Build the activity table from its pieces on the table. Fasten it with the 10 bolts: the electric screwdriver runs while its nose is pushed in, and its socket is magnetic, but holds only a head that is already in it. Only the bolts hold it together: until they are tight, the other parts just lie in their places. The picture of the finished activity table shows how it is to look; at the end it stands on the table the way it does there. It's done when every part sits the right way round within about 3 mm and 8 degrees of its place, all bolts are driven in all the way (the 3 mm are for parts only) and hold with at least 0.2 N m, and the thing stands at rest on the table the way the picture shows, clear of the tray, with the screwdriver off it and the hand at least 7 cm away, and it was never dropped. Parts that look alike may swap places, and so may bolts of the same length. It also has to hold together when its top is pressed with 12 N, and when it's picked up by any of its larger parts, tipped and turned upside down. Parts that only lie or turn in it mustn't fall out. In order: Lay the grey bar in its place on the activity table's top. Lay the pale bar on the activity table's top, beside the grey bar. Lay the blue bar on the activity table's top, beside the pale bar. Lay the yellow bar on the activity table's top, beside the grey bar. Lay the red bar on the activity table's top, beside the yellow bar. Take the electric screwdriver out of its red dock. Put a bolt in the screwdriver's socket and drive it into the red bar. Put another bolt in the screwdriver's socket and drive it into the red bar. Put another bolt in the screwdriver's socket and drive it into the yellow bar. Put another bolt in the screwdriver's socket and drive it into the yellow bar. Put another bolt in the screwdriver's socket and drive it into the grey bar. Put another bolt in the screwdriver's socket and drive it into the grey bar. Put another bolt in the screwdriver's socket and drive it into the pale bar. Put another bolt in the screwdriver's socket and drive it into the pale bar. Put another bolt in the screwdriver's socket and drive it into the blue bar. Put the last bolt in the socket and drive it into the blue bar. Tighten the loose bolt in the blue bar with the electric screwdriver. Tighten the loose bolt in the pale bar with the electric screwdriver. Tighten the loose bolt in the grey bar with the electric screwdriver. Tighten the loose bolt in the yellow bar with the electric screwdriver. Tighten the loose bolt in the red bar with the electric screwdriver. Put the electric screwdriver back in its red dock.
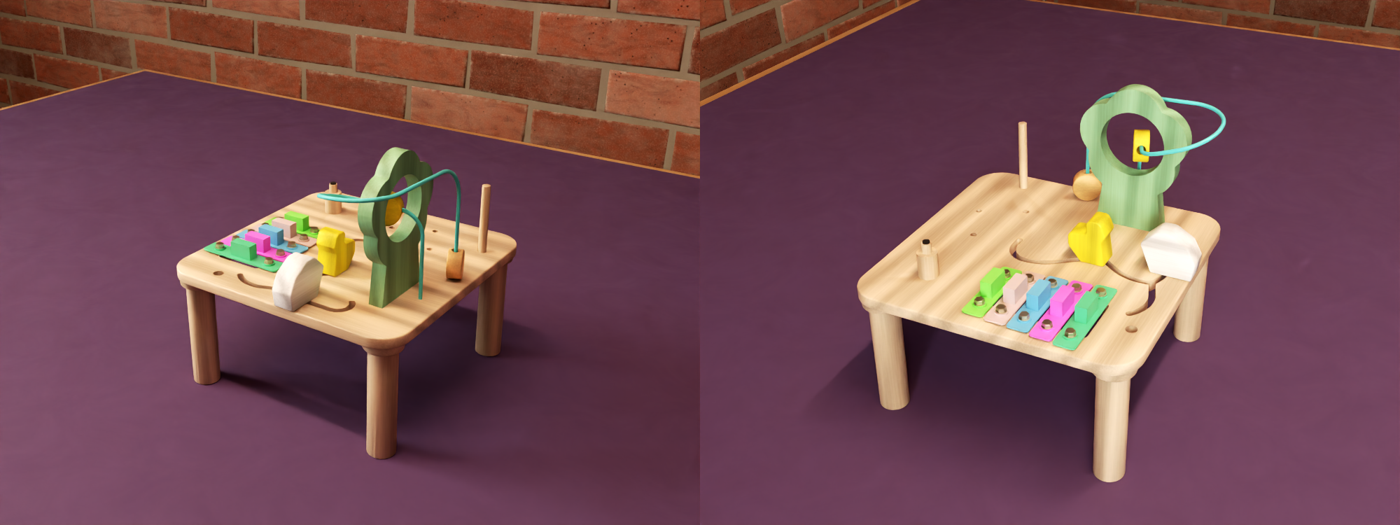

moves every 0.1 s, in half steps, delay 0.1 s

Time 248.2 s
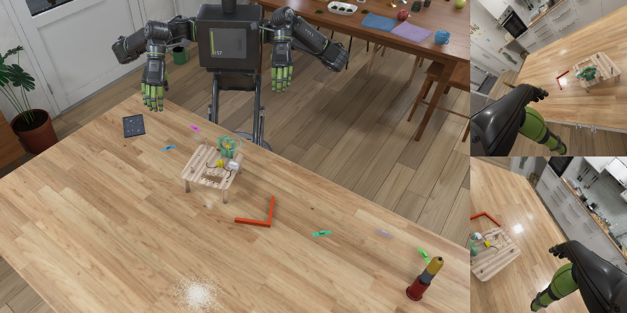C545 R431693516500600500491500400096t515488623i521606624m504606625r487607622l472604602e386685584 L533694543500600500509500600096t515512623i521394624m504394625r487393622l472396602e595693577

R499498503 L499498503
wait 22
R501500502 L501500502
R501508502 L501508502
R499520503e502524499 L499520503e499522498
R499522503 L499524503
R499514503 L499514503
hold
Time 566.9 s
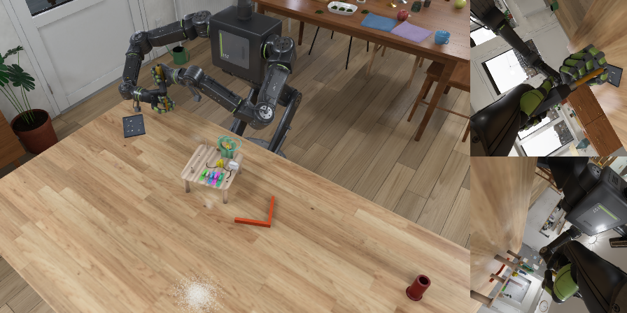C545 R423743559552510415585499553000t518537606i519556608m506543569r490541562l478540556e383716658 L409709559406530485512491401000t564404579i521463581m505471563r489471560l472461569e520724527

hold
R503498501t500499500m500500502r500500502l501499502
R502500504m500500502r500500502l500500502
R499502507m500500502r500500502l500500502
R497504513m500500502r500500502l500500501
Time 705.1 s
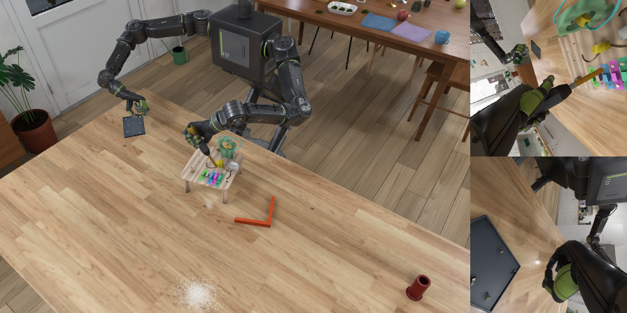C545 R389760569522572434595500531000t518540606i519553608m506544569r490541562l478540556e380701657 L454720477438555444548469417000t565404579i521468575m505472562r489472556l473465566e552712519

R531476495469486487500 L460458585504524512500
R532476497468486485500 L454474591503522510500
R532476497468486485500 L455484592503520510500
R530474498468486485500 L455488592503520510500e475512504
R532474497468486485500 L454490591505520511500
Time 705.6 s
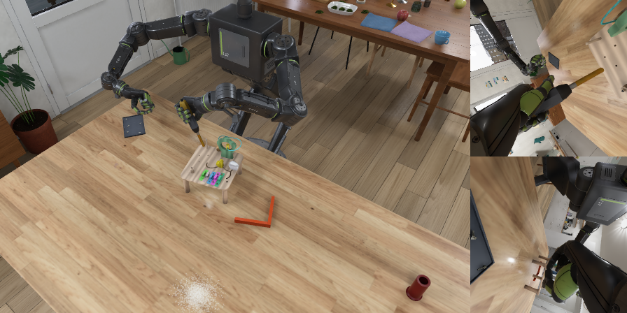C545 R397752567538546420590500543000t518540606i519553608m506544569r490541562l478540556e381706660 L443709500423549459533475409000t565404579i521468575m505472562r489472556l473465566e547713519

R532472497469488482500 L452492587505522511500
R535472498469486482500 L454492586505522509500
R535470498469486482500 L454490591505520509500
R532472497470486481500 L455492592505520509500
R533474494472488481500 L453494593507522510500e452514511
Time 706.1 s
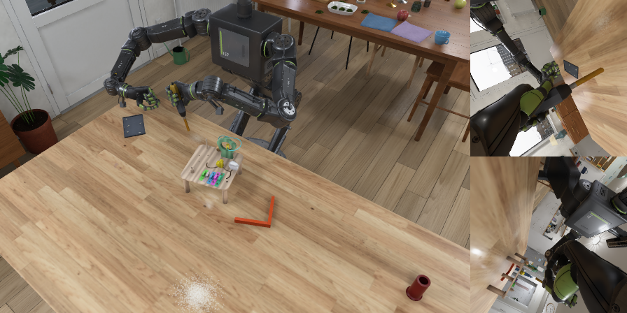C545 R406744566553514417584500554000t518540606i519553607m506544569r490541562l478540556e382712659 L429707524412542476517481403000t565404579i521468575m505472562r489472556l473465566e537717520

R533480490478490482500e507520474 L454494591507522510500
R533486481486492489500 L455494592506520508500
R528488475494496496500 L455490592506520508500
R518494482 L457494587506520508500
L462496575506518508500
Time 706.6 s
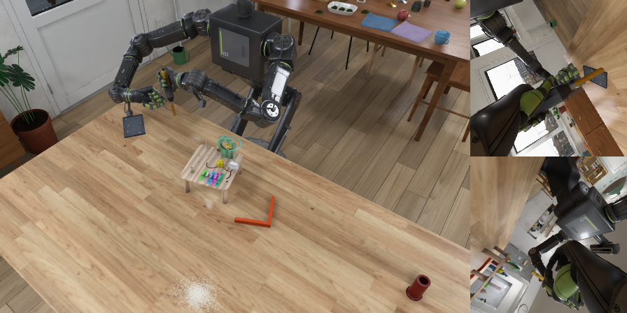C545 R414739562561493421579500561000t518540606i519553607m506544569r490541562l478540556e384716653 L416706550406535497499488401000t565404579i521469575m505472562r489472556l473465566e523720525

L475508553505516506500
L488518529505512504500
L499514512
R504498500
L504496500
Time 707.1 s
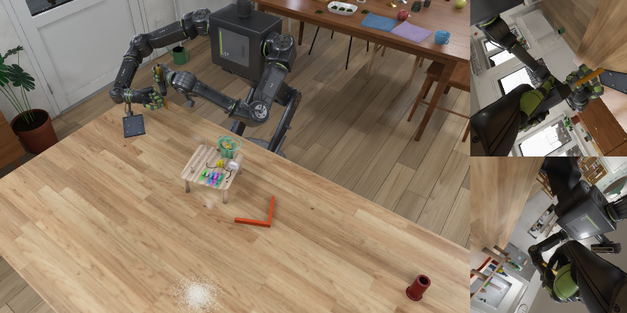C545 R415739562561493421579500561000t518540606i519553607m506544569r490541562l478540556e384717652 L409709563405530509488492401000t565404579i521469575m505472562r489472556l473465566e515725530

hold
hold
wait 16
R504498500
R509506500504502503500 L504496498500496500500
R513514500510502506500 L504496498500492500500
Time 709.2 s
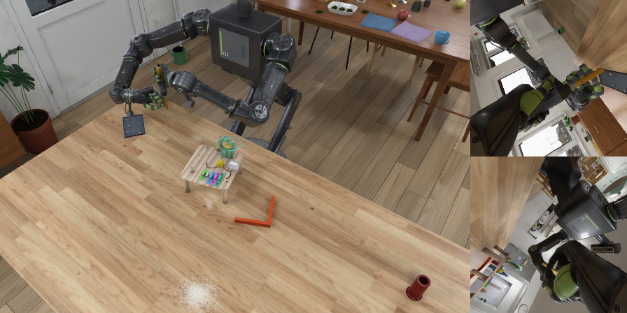C545 R415739561560493421580500561000t518540606i519553607m506544569r490541562l478540556e384717653 L409708562405530509488492401000t565404579i521469575m505472562r489472556l473465566e515725530

R520520499514502511500 L504496498
R523522497515502512500
R524520499514502511500
R521512498512502510500
R522504495
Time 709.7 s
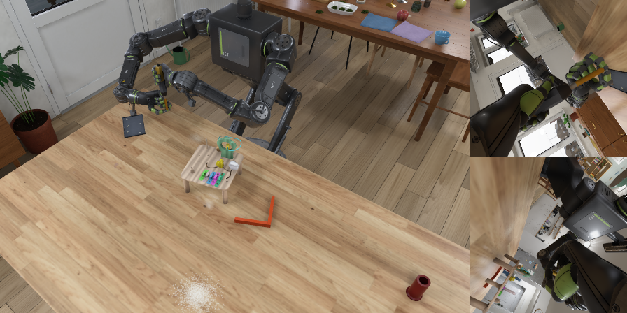C545 R420745561559508420581500559000t518540606i519553607m506544569r490541562l478540556e383715654 L409708562405529506491492401000t565404579i521469575m505472562r489472556l473465565e516725530

R522498495
R517496498
hold
hold
hold
hold
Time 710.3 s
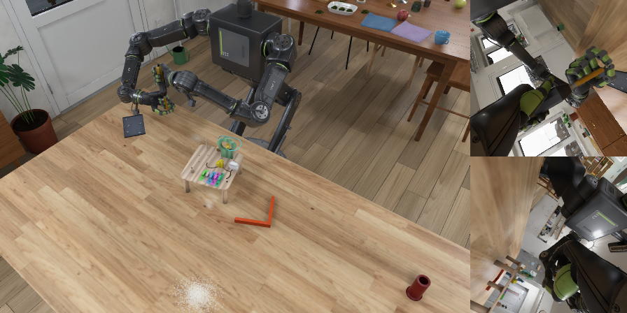C545 R423746560558511420581500559000t518540606i519553607m506544569r490541562l478540556e383715654 L409708562405529506491492401000t565404579i521469575m505472562r489472556l473465565e516725530

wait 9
R503496501501498502500
R500490500503494501500
R499488498502492499500
R502488499
R504490500
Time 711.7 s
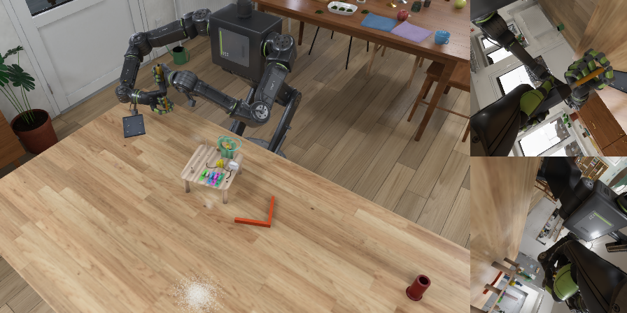C545 R423744560562511422578499562000t518540606i519553607m506544569r490541562l478540556e383714652 L409708562405529506491492401000t565404579i521469575m505472562r489472556l473465565e516725530

hold
R503494501
hold
hold
hold
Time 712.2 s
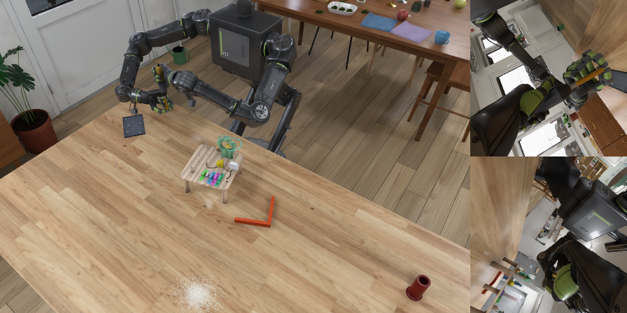C545 R423743560562511422578499562000t518540606i519553607m506544569r490541562l478540556e383714652 L409708562405529506491492401000t565404579i521469575m505472562r489472556l473465565e516725530

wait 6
R503496501500498500500
R503496501500492500500
R502496499498490501500
R504498498498498501500
R504498500500510500500
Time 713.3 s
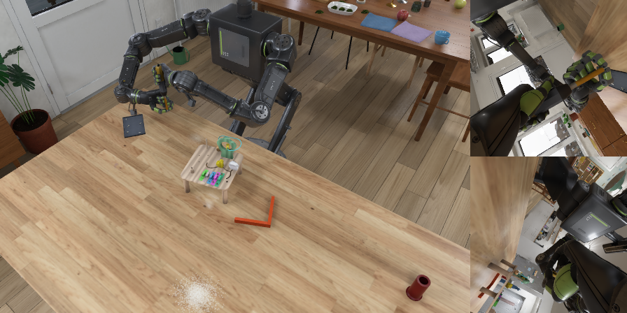C545 R423743560565511425576500566000t518540606i519553607m506544569r490541562l478540556e384714649 L409708562405529506491492401000t565404579i521469575m505472562r489472556l473465565e516725530

R504496503500516500500
R504496503501514502500
R503496501501502502500
R502498499500490500500
R502498499500488500500
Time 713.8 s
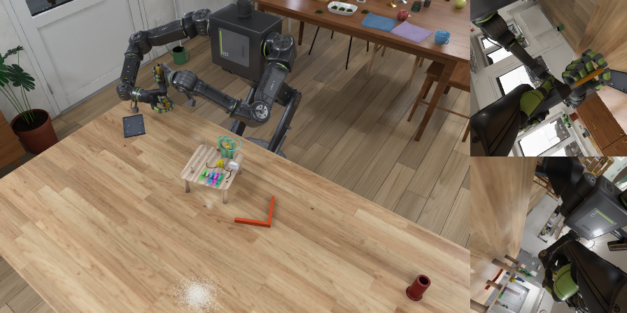C545 R423743560559512420581500559000t518540606i519553607m506544569r490541562l478540556e383714654 L409708562405530506491492401000t565404579i521469574m505472562r489472556l473465565e516725530

R504498498
R504498500500498500500
hold
hold
hold
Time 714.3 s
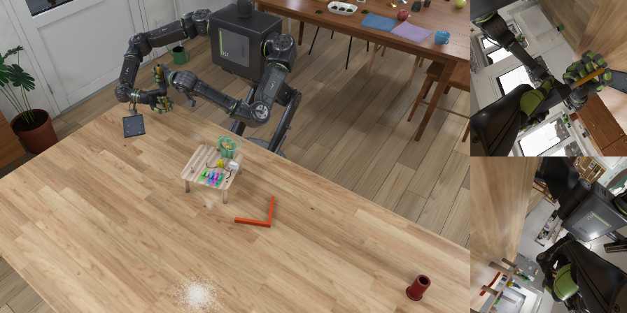C545 R423743560563511423577500564000t518540606i519553607m506544569r490541562l478540556e383714651 L409708562405530506491492401000t565404579i521469574m505472562r489472556l473465565e516725530

hold
hold
hold
hold
hold
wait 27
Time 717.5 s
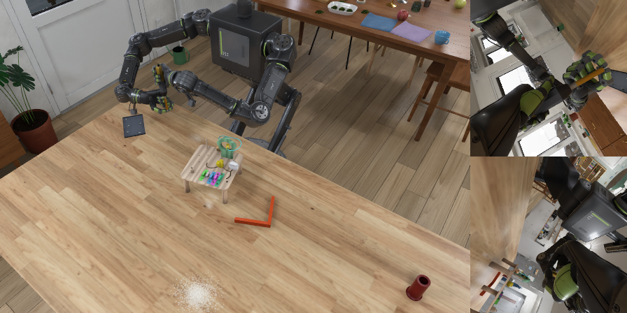C545 R423743560563511423577500564000t517540606i519553607m506544569r490541562l478540556e383714651 L409708562405530506491492401000t565404579i521469574m505472562r489472556l473465565e516725530

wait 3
Ri500499500
Rt500499500i500501500
Rt500497500i500503500
Rt500495500i499505500
hold
Ri499504500m500500502r500500502l500500501
Rl500500502
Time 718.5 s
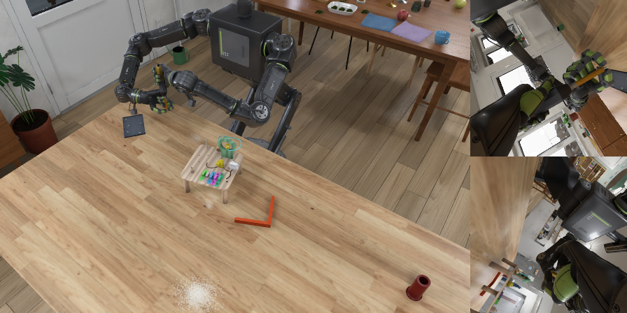C545 R423743560563511423577500564000t517536606i518557608m506544569r490541562l478540556e383714651 L409708562405529506491492401000t565404579i521469574m505472562r489472556l473465565e516725530

Rm500500502
R501498502m500500502r500500502
R498500505m500500502l500500501
R493502513m500500502r500500502
R490504516m500500502r500499501l500499501
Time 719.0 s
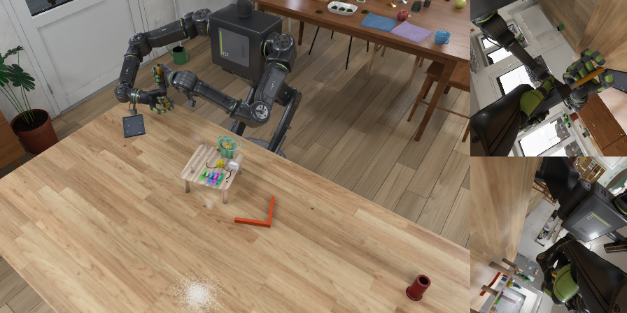C545 R423743560563511423577500564002t517535606i518560608m506544572r490541565l478540558e383714651 L409708562405529506491492401000t565404579i521469574m505472562r489472556l473465565e516725530

R489506522l501499501 L511498486501496497500
R486508525i500499500 L519502466500494496500
R484508517504504503500t500501499i500498499m500500499l501500500e496490513 L529504443499492494500
R482508509511508508500m500500498r500501498l500500498 L536506425501490493500
R478508505515514512500m500500497 L542508411501486493500e548492480
